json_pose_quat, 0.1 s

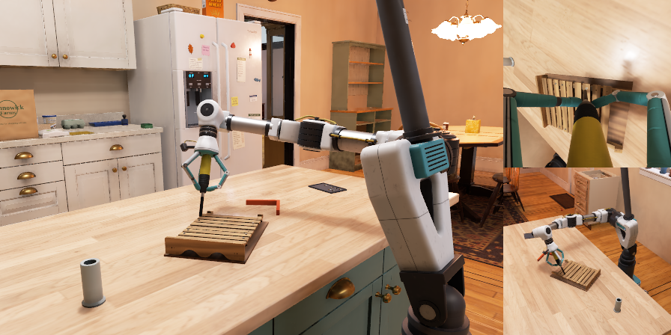R 721 69 102, -23 36 -91, -3 -93 -36, 21, tips 0 -16 166, 11 9 166, -17 9 166. Base. Camera -236 830 446, 68 -71 -20, -72 -69 -1
{"arm": {"position": [0.721, 0.069, 0.102], "rotation": [0.184, -0.976, -0.008, 0.116], "gripper": 0.021, "thumb": [0.000, -0.016, 0.166], "index": [0.011, 0.009, 0.166], "middle": [-0.017, 0.009, 0.166]}, "base": [0.000, 0.000, 0.000]}

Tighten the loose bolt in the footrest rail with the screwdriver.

{"arm": {"position": [0.718, 0.064, 0.108], "rotation": [0.182, -0.976, -0.008, 0.116], "gripper": 0.006, "thumb": [0.000, 0.002, 0.154], "index": [-0.011, -0.001, 0.149], "middle": [0.010, -0.011, 0.144]}}
